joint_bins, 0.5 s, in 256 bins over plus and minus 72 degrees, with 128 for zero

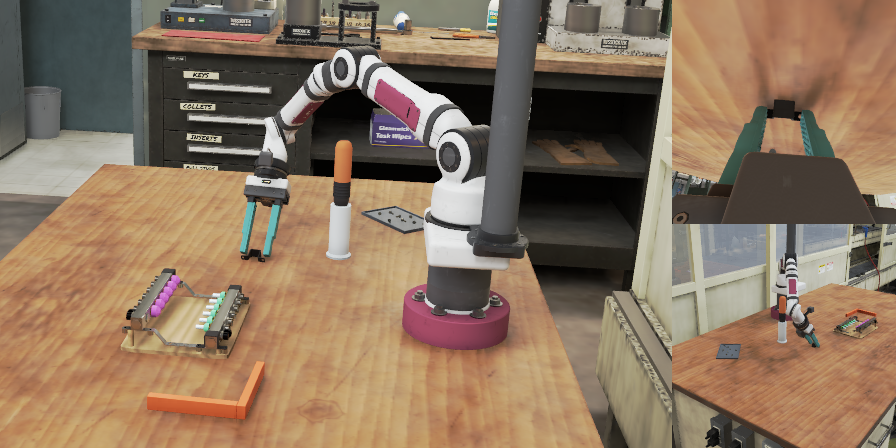R joints 51 68 63 0 91 9, 357 -260 20, 10 58 -81, -99 17 0, 34. Camera 150 1472 652, 3 -95 -31, -100 -5 5

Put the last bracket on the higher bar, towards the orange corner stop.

128 128 128 129 127 128 31
